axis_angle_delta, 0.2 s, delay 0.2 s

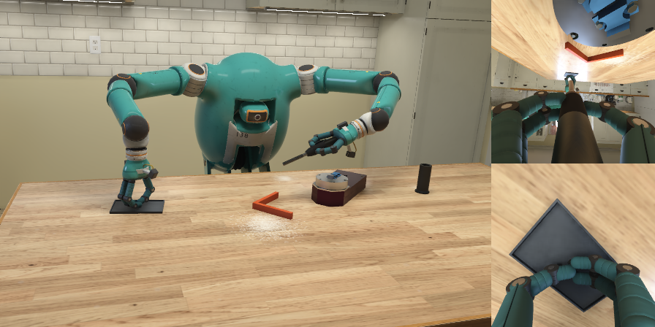R 567 -467 4, 0 1 -100, 63 -78 -1, 0, tips 0 -5 128, 12 5 130, -12 6 129. L 576 67 158, 1 -92 -40, 100 2 -1, 19, tips 0 20 129, 12 -17 130, -12 -14 130. Base. Camera 1915 -524 527, -92 26 -28, 26 97 4

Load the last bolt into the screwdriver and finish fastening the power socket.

right position: 0.0 0.0 0.0; gripper: 0.8; thumb: 0.0 -0.9 0.1; index: 0.0 0.8 0.1; middle: 0.0 0.7 0.1
left position: 0.0 0.0 0.1; rotation: 0.84 -0.47 0.27 0.2; gripper: 0.4; thumb: 0.0 -1.3 -0.6; index: 0.0 1.5 -0.9; middle: 0.0 0.8 -0.4
